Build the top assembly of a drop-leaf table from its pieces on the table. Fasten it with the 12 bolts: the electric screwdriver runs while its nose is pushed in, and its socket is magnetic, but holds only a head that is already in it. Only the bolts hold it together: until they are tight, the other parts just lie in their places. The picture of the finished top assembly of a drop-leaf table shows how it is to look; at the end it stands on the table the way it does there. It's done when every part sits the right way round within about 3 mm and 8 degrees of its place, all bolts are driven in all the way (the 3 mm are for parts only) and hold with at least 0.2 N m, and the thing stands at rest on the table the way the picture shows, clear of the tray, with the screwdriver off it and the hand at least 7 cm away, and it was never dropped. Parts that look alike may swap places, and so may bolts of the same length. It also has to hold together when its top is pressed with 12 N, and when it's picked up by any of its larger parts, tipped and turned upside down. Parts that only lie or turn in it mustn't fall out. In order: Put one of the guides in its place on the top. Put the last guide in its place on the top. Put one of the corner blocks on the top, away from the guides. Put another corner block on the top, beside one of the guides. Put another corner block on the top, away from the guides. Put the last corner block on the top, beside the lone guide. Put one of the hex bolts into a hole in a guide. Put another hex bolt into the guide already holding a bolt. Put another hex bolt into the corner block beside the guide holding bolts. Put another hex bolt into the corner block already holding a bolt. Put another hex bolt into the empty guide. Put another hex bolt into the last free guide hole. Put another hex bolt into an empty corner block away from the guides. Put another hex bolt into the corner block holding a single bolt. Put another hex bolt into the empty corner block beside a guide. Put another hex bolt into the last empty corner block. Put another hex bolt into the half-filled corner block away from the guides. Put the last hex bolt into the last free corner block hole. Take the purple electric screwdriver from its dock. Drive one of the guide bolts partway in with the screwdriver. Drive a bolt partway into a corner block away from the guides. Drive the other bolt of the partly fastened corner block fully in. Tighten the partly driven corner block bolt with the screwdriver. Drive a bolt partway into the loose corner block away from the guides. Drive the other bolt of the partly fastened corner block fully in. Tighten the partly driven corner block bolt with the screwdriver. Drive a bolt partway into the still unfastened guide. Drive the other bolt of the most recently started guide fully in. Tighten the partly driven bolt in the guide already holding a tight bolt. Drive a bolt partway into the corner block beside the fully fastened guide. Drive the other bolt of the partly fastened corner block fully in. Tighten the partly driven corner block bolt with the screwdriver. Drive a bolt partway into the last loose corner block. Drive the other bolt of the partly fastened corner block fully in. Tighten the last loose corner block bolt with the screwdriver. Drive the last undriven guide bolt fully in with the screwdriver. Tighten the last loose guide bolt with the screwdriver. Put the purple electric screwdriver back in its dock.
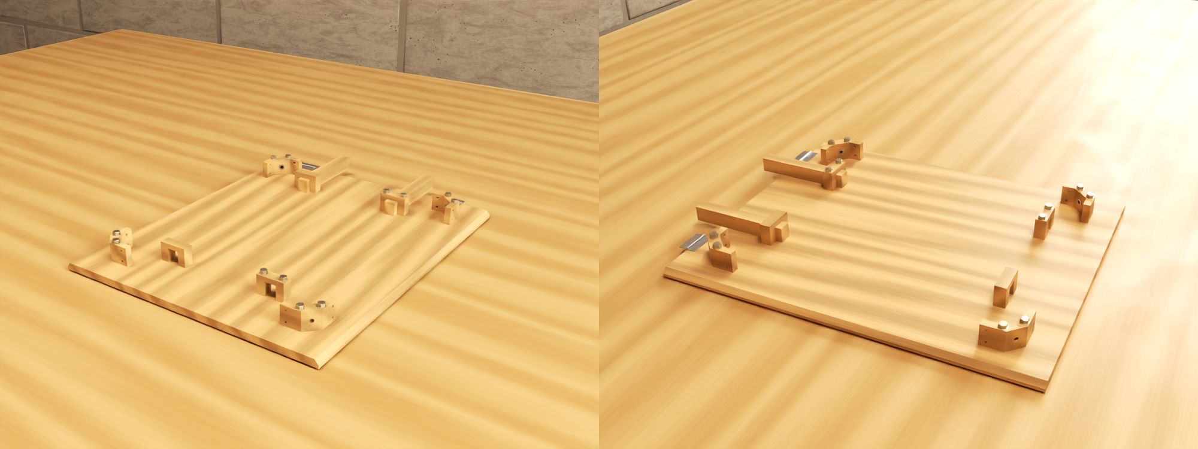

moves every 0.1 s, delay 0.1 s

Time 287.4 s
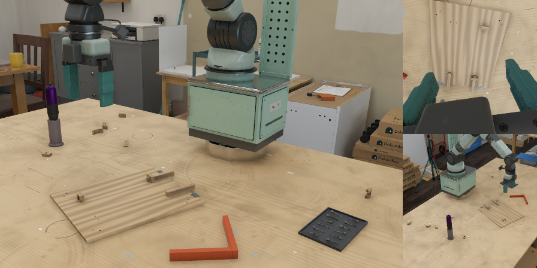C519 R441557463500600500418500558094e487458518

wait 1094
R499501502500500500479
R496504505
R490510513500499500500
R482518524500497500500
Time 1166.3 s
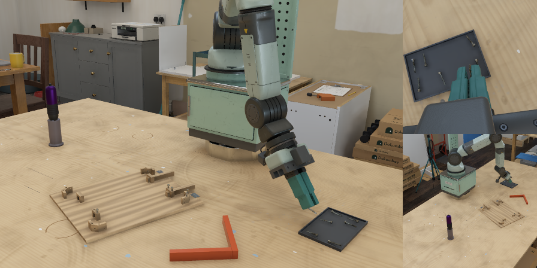C519 R560607443537578450420500441006e524483485

R482492504506522504500
R480492504507524504500
R478492504509526503500
R475492503510528503500
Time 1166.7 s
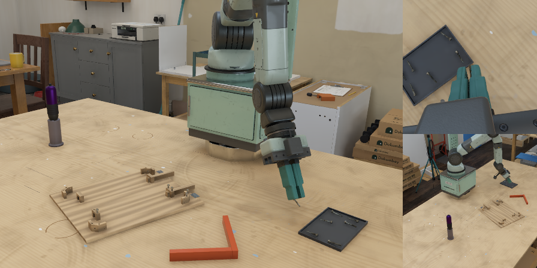C519 R553603445517584449405500468006e533475490

R474493503511530502500
R473494503511531501500
R473494503510531499500
R472495502510531498500
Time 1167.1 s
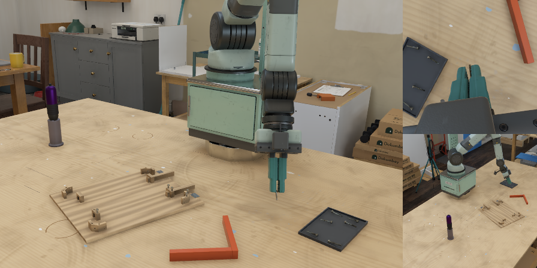C519 R542600446496591460401501511006e542470496

R471496502510531497500
R471497501510531496500
R471498501510531495500
R471498501509530494500
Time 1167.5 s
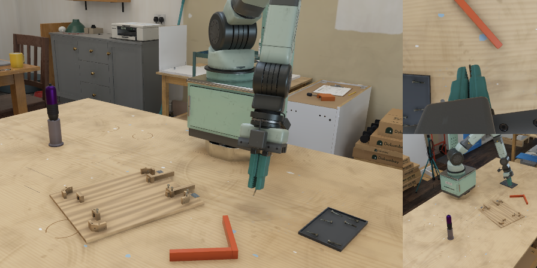C519 R530599447487596477415501552006e549470498

R470498502508530494500
R469498502507530493500
R469499502506530492500
R468499502505530490500
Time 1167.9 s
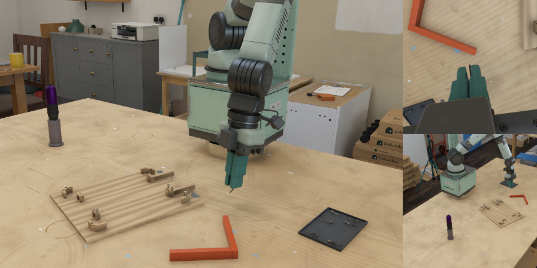C519 R518598448490599493445500583006e548473495

R467500503504531490500
R468500503503530490500
R468500503502530490500
R468500503500530489500
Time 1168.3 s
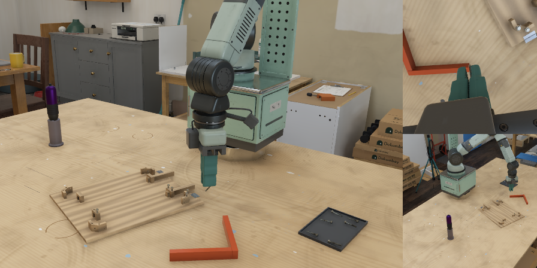C519 R505598449503600500485501599006e536476490

R467499503499531489500
R467499504498530489500
R468500504497530490500
R467501505496531490500
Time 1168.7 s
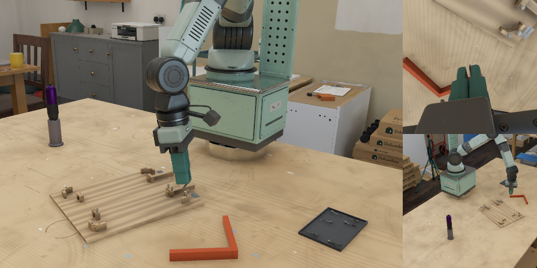C519 R491598451517598494529501596006e521477489

R469501505495530491500e468501505
R467501506494530491500
R468501506493530492500
R468502506492530493500
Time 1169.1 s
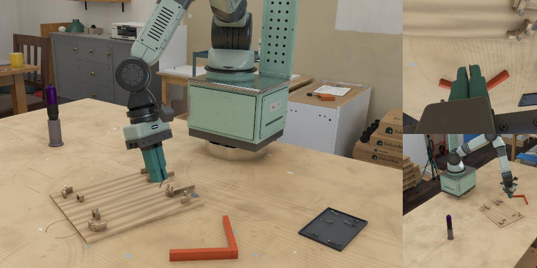C519 R478598453524594477567501575006e507477491

R467503506491531494500
R469504506491530495500e473501510
R469504505491530496500
R470504505490529497500
